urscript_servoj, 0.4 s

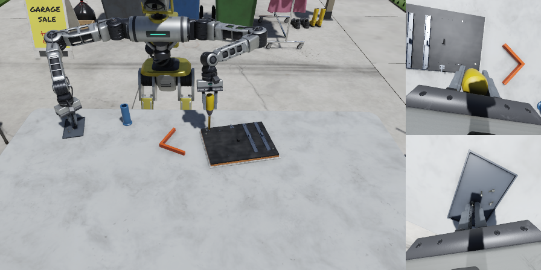R joints 78 74 -100 96 -95 69 -26, 399 -416 17, -1 0 -100, 76 -65 -1, 8. L joints 101 62 -102 119 -106 75 -115, 457 256 165, 38 3 -93, 9 -100 0, 37. Torso joints 359. Base. Camera 1570 228 978, -75 0 -66, -1 100 0
servoj([1.3688, 1.2979, -1.7452, 1.6790, -1.6667, 1.2113, -0.4617]) # right
rq_move(236) # right
servoj([1.7645, 1.0900, -1.7789, 2.0816, -1.8568, 1.3169, -2.0135]) # left
rq_move(169) # left
set_torso([0.359])
set_base([0.000, 0.000, 0.0000])

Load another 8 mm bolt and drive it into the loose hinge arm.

servoj([1.3680, 1.2980, -1.7442, 1.6771, -1.6659, 1.2107, -0.4641]) # right
rq_move(234) # right
servoj([1.7567, 1.0887, -1.7849, 2.0773, -1.8628, 1.3119, -2.0143]) # left
rq_move(191) # left
